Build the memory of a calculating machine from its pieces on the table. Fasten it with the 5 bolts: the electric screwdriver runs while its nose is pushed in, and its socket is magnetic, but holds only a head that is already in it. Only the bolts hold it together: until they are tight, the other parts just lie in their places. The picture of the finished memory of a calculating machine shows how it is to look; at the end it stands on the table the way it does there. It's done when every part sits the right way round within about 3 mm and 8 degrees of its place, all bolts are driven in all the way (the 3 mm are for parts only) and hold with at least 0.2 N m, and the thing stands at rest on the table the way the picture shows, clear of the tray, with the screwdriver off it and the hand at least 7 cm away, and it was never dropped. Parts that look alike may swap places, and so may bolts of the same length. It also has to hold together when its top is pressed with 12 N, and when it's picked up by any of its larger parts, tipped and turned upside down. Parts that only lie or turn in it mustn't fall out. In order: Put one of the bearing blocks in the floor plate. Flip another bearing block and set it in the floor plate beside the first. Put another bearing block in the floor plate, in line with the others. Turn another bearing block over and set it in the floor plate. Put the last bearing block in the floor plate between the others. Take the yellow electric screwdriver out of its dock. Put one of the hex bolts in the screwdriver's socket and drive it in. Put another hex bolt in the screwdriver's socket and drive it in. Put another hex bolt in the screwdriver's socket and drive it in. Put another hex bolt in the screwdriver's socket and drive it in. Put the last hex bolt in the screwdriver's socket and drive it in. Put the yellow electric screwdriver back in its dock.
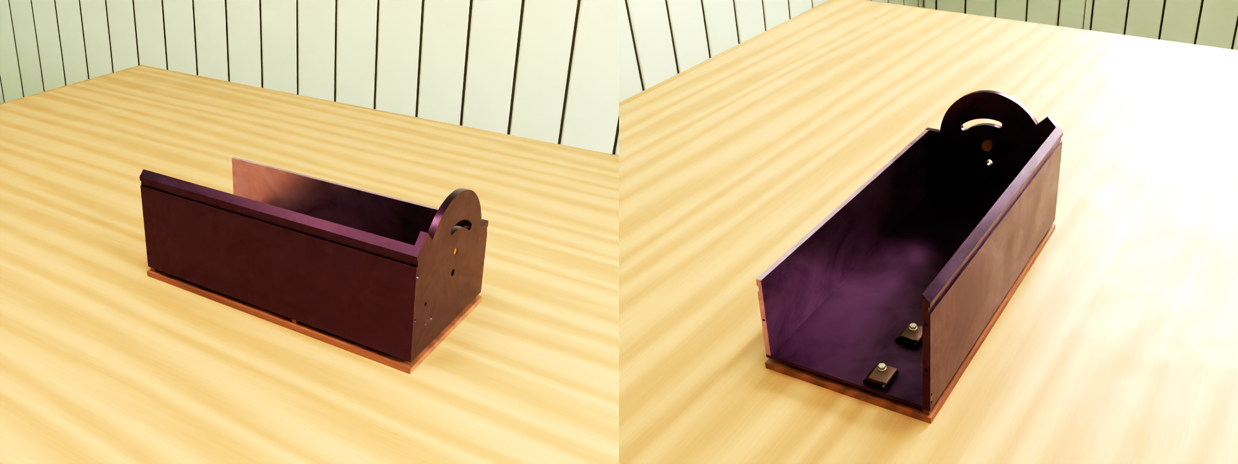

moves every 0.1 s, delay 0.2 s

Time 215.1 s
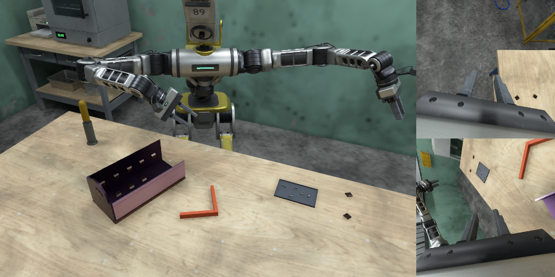C535 R490641487582557498446577465033e385614529 L677642492546582466440500420039e624615575

R510493505501502495500
R505496502501501497500
hold
hold
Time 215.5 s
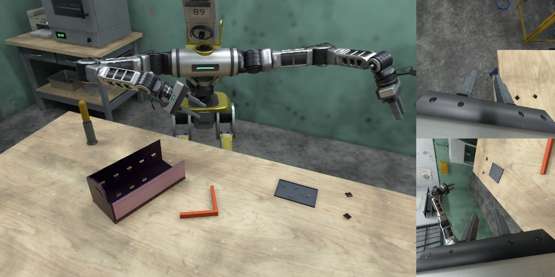C535 R495637490588548496453582468034e385615529 L677642492546582466440500420039e624615575

R500500500
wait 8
R499500500 L500500499 B500500497
R496500500 L496500493500501500500 B500500486
R489500500500503500500 L489500481500503500500 B500500470
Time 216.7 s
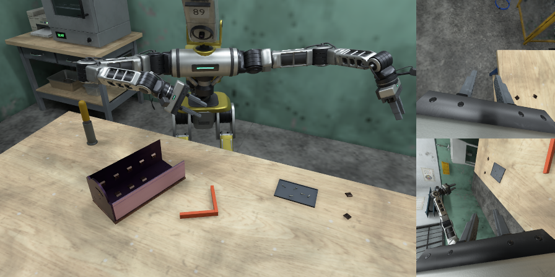C535 R495636490588548496454583469034e385615529 L677642491546582466440500420039e624615574

R481500500500505500500 L480499467500505500500 B500500454
R476500501500506500500 L473499461500506500500 B500500442
R478501503500506500500 L472500465500506500500 B500500434
R483500504500505500500 L477500474500505500500 B500500431
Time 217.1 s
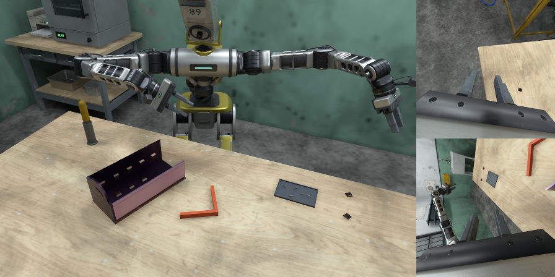C535 R476636492586548480449583477034e374616549 L654642458539582458426500433039e618611551

R489500503500503500500 L485500484 B500500431
R496500501 B500500436
R503500499 L505500504 B500500446
R510500496500497500500 L517500513499498500500 B500500460
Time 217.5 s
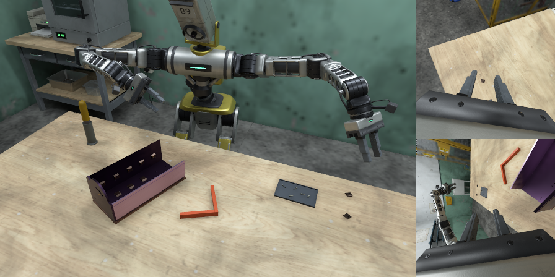C535 R451637500578547459445583491034e366617580 L615642423527582450412500452039e602609522

R516500493500495500500 L529500520499495500500 B500500475
R521500490500494500500 L537500525500494500500
R521500490500494500500 L538500527500494500500
R518500493500495500500 L531501523500495500500
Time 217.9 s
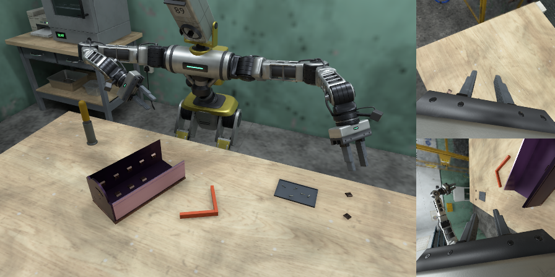C535 R449637501577547457445583492034e366616584 L611642420526582449411500455039e602612519

R510500496500497500500 L518500514500497500500
R504500498 L507499505
R501500499 L503500502
hold
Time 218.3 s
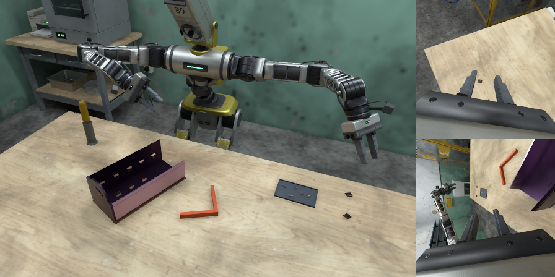C535 R455637499579547461445583489034e368615578 L621642427529582450413500450039e606616525

hold
hold
hold
hold
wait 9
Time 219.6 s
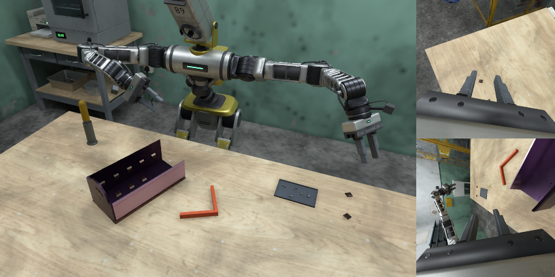C535 R455637499579547461445583489034e368615578 L621642428529582450413500450039e606616525

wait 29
R500500502 L500501500
R500499505 L500505500
R500498509 L500511500
R500496513 L501520500
R501496515500499500500 L500529500
R501496516 L499537500
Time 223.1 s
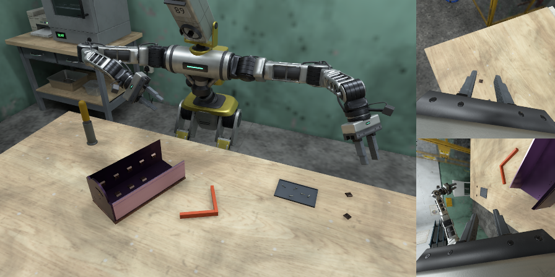C535 R455636502579547461445583489034e367615581 L621647427529582450413500450039e607617526

R500496515 L498543500
R500497512 L498548501
R500498507 L499551501
R500499503 L499552501
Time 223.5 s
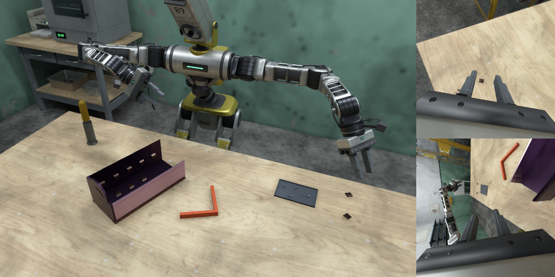C535 R455634508579547462445583489034e366615585 L621662427529582450413500450039e608622527

R500500501 L499549501
L498543501
L499536501
L499528500
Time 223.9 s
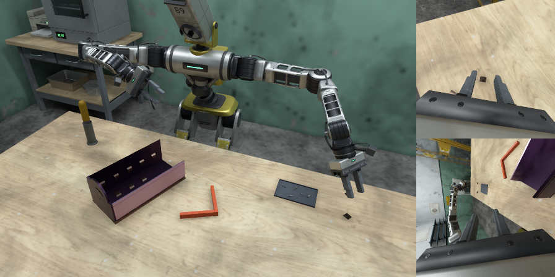C535 R455634509579547462445583489034e366615586 L620686428529582450413500450039e607624526

L500520500
L500512500e499506498
Re500499499 L500506500
L500502501e500503501
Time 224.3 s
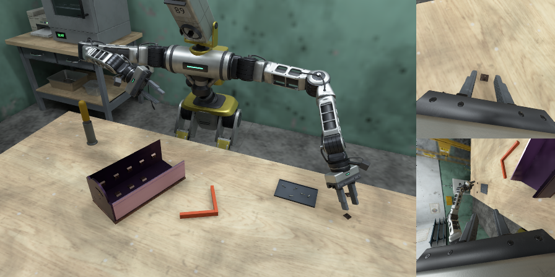C535 R455634509579547462445583489034e366616586 L620695428529582450413500450039e606626523

Re500497500 L499500500
Le501505502
Re500496500
Le501505502
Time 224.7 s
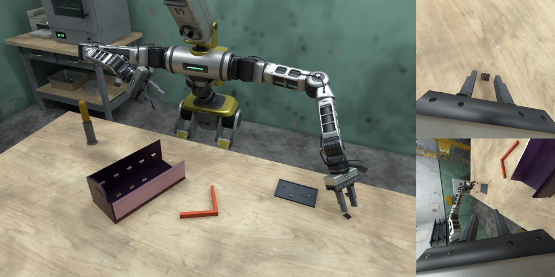C535 R455634509579547462445583489034e366615586 L620695428529582450413500450039e606625523

Re500497500
Le501504502
Re500496500
Le501504501
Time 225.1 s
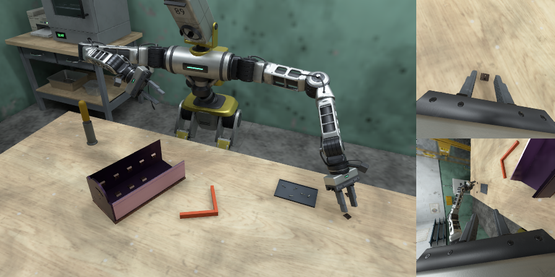C535 R455634509579547462445583489034e366615586 L620695428529582450413500450039e606625523

Re500497500
Le501504502
hold
hold
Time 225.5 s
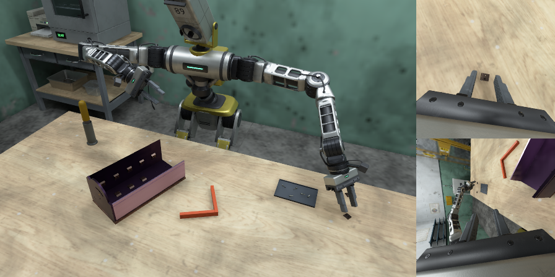C535 R455634509579547462445583489034e366615586 L620695428529582450413500450039e606625523

hold
hold
hold
hold
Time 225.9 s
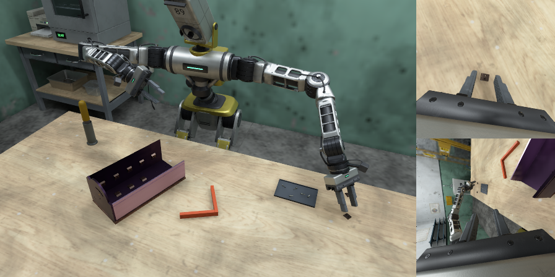C535 R455634509579547462445583489034e366616586 L620696428529582450413500450039e606626523

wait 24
L500502500
L500504499
L500508497
L501512496
L501515496500500501500
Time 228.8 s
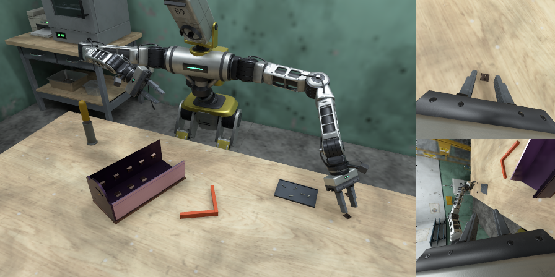C535 R455634509579547462445583489034e366616586 L620697427529582450413500450039e605626522

L501514497
L501510498
L500506499
L500503501
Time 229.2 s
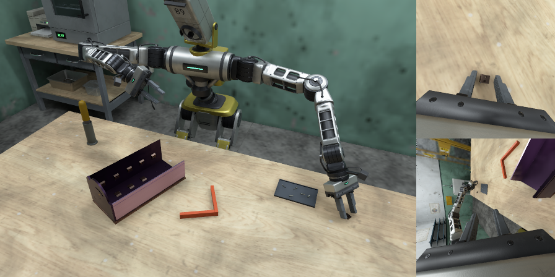C535 R455634509579547462445583489034e366616586 L621703426528582450413499450039e603628519

L500501501
hold
hold
L500500500500500500484
hold
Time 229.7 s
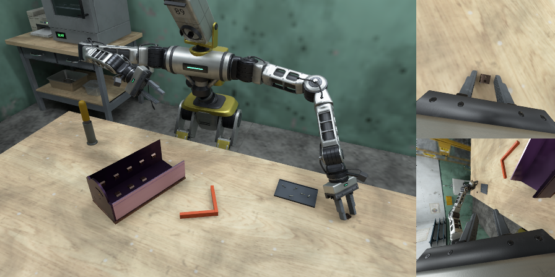C535 R455634509579547462445583489034e366616586 L621704426528582450413499450039e603628519

hold
hold
L500500500500500500477
hold
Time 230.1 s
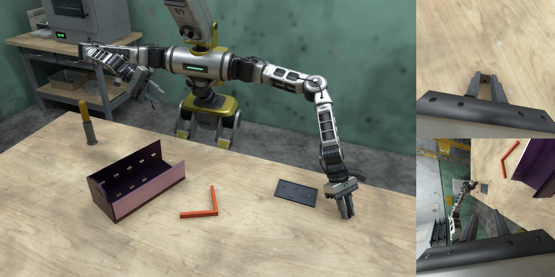C535 R455634509579547462445583489034e366616586 L621704426528582450413499450023e603628519

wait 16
R503501499 L500498500
R507502497e502494493 L500495500
R513504494500499501500 L498490501500500501500e503497504
R518506491 L494486503501500502500
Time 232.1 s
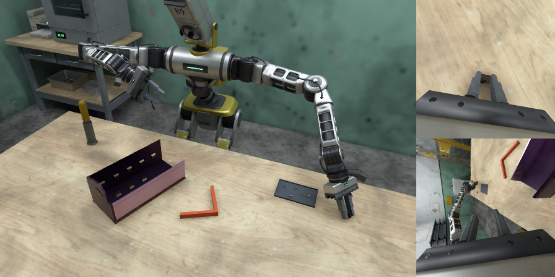C535 R456634509579547462445583489034e366615584 L621703426528582450413499450021e603627519

R522508488 L487483507502500505500
R523507487 L478480509502500509500
R523508488 L470481514504500512500
R521508489 L463483517505500515500
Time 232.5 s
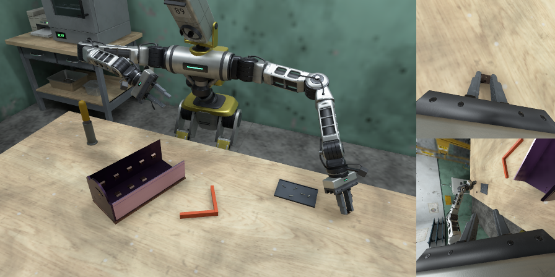C535 R464637504579548463445582489034e370613575 L617697428524584451413496450021e606626524

R514506491 L456485520506501518500
R508504494 L451486522507501520500
R503502497 L447486523508500521500
L446486523508500521500
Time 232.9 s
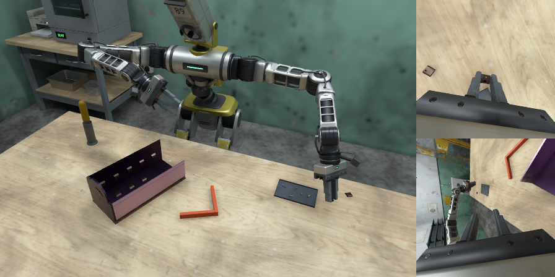C535 R471640500579548463445582489034e373611567 L600689436503591458416480450021e610626530

L446486523509501521500
R500500500 L446485523510501521500
L446485523510500520500
L447485524511500520500
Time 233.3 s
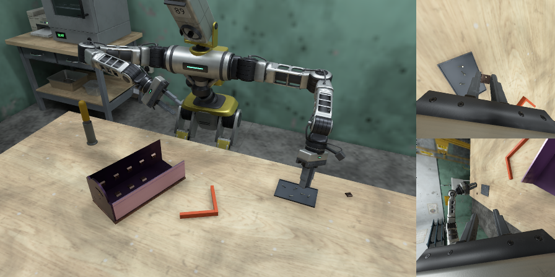C535 R472640500579548463445582489034e373611567 L578683446476592469424462447021e611626532

L449484524511501520500
L450483524511501519500
L449483525512501519500
L447483525513502519500
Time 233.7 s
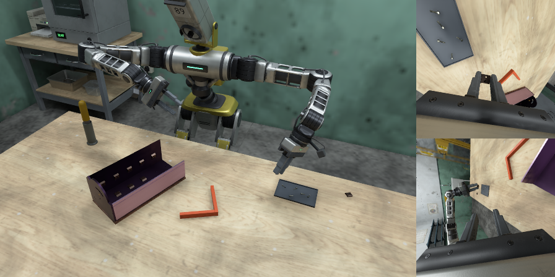C535 R472640500579548463445582489034e373611567 L553675458448584485438450440021e611626532

L448482524513502518500
L449481523513502518500e495495490
L450482523513502517500
L450482523514503517500
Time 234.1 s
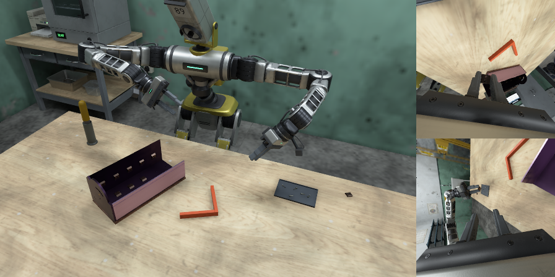C535 R472640500579548463445582489034e373611567 L534669467429571499448448432021e609625529

L450481524514503517500
L450480524514503517500e490496483
L451480524514504516500
L451480524514505515500
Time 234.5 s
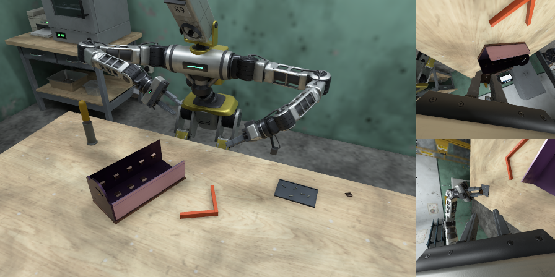C535 R472640500579548463445582489034e373610567 L510659479413547517459452422021e606624523

L453481524513505514500e484501478
Re501503501 L456480523512504513500
L461481520510503511500e484501481
Re500503501 L466483518508503508500
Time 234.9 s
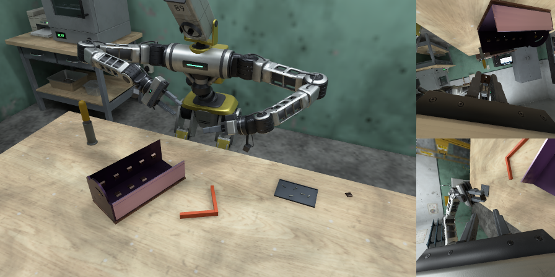C535 R472640500579548462445582488034e373610567 L490651489408524530462460416021e599625514

L474485514505502506500e487497487
Re500504500 L481492512503501503500
L488493507e494496494
L493498505
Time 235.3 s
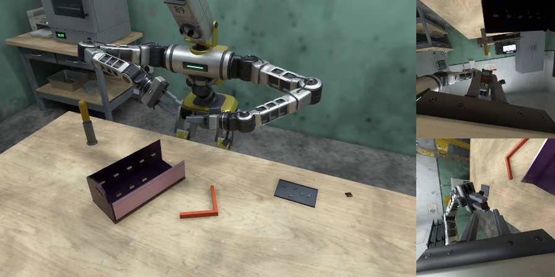C535 R472640500579548462445582488034e373610567 L478645496407513535463464414021e593625508

L497498502500500501500
hold
hold
hold
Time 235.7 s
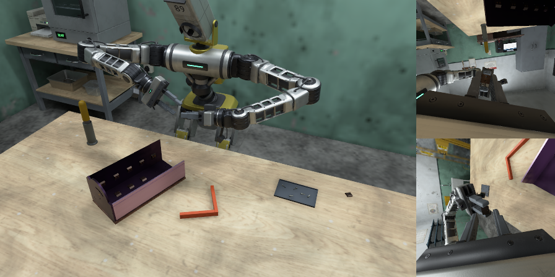C535 R472640500579548463445582488034e373610567 L476644497407512535463464414021e592625507

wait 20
R501500499
R502501498
R504503496500500499500
R507504494501500498500
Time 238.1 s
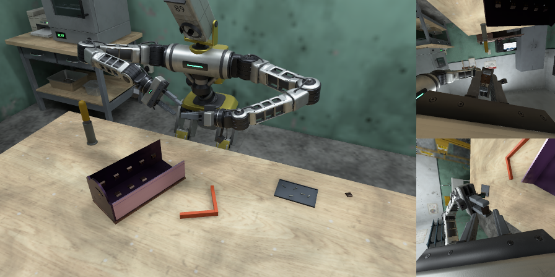C535 R472641499579548463445582488034e374610566 L476644497407512535463464414021e592625507

R509504494
R508503495
R506503496
R504502497
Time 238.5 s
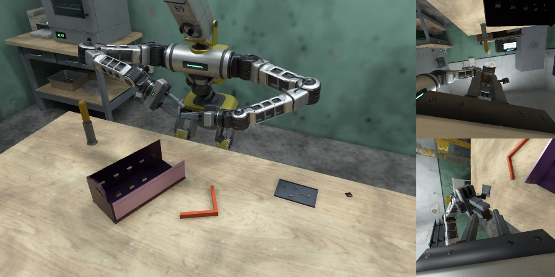C535 R475642497580547463446583489034e375610563 L476644497407512535463464414021e592625507

hold
hold
R500500500500500500466
hold
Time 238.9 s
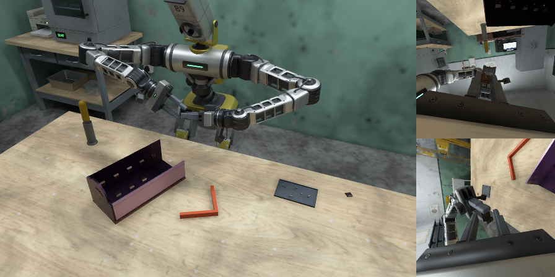C535 R476643496580547463446583489034e376610561 L476644497407512535463464414021e592625507

hold
hold
hold
hold
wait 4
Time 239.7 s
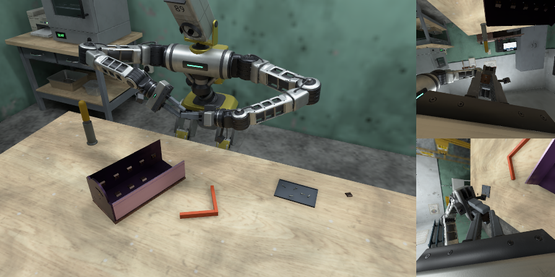C535 R476643496580547463446583489018e376610561 L476644497407512535463464414021e592625507

hold
L500500500500500500518
hold
hold
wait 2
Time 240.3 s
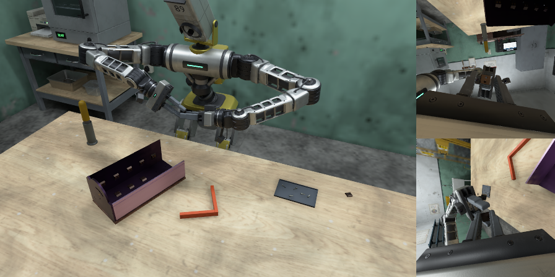C535 R476643496580547463446583489018e376610561 L476644497407512535463464414039e592625507

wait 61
R498500501 L502501499
R496499501 L504503497
R495501502500498503500 L510505495499500499500
R493505502499497507500 L516507493498500498500
R491511501499495512500 L525510490496499496500
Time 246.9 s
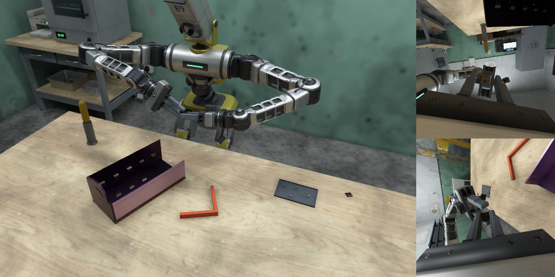C535 R475642497580547463446583489018e376611562 L478645496407512535463464414039e593625508

R490518499499493517500 L533513489493499494500
R490525497499490522500 L540514487490499492500
R489530495499487525500 L545514486488499491500
R488534493499484528500 L549515486487499489500
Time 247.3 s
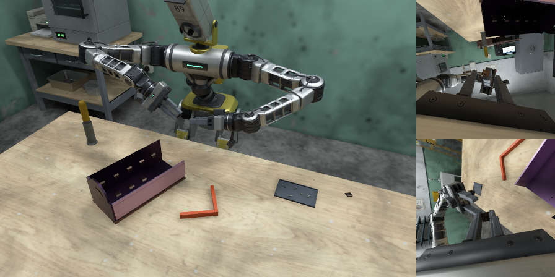C535 R471648497572562469431571482018e378607559 L489650492408521532462460417039e600624515

R489536491500483530500 L552517487486499488503
R489536491502482530500 L552517488485500488500
R489536492504480529500 L552516487485501487500
R489535493506480527500 L551516487486501486496
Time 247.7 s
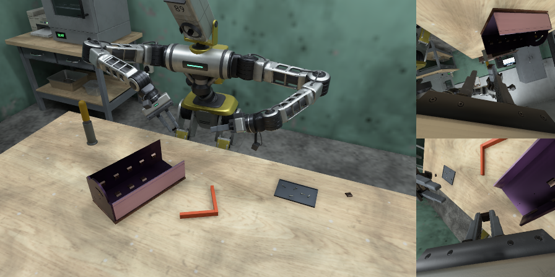C535 R466665493542590486414534461018e390604548 L513657485413543523455449427042e608624527

R490534493507480525500e542500472 L551516487486501486500
R490532494506482522500 L553515487486502486500
R491532495506485519500 L554514487486502486500e507505518
R492531497505488514500 L554515488487502486500
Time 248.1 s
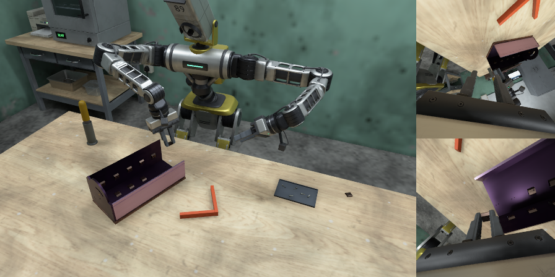C535 R462678490512599502420510441018e406604536 L533663480422561514445445437038e612624535

R494528499504491510500 L555514489487503486500
R496523500502495506500 L554514488488504485503
R498520501501498503500 L554515487488504485500
R499514500 L554516487488504485496
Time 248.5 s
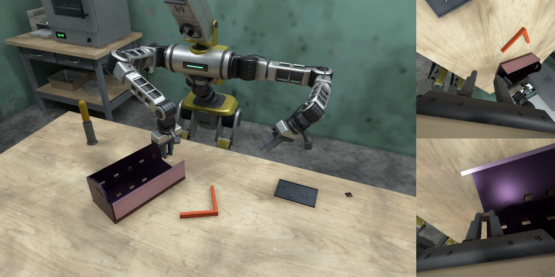C535 R459691490491599509430500429018e415611531 L559670474439579502430447452041e614626542

R499509500 L555516488489504484500e502504508
R499504500e501500499 L555515487490504484500
L554514486490504484500e501502503
L554513486490505483500
